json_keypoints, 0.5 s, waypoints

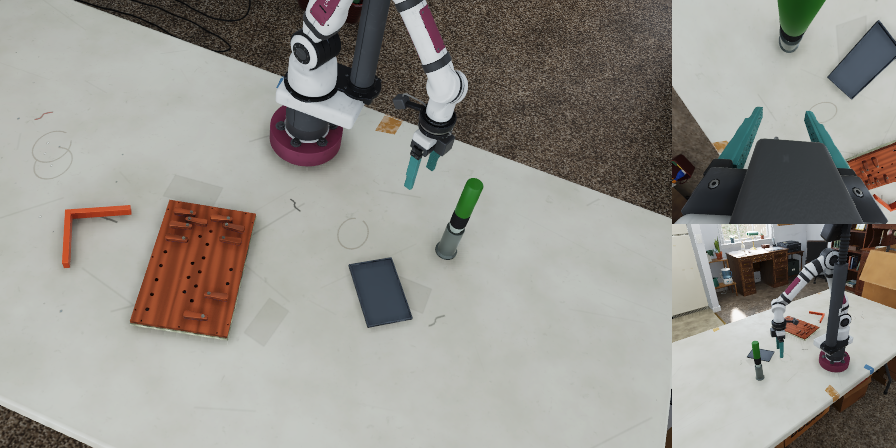R 113 293 158, 1 2 -100, 93 -36 0, 62. Camera 1062 356 1255, -56 -13 -82, -37 92 11
{"arm": {"points": [111.7, 291.1, 278.3, 74.4, 308.0, 158.3, 150.8, 278.1, 158.4]}}

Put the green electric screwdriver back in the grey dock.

{"arm": {"points": [106.4, 275.2, 279.7, 68.7, 290.5, 159.6, 145.0, 260.7, 159.8]}}
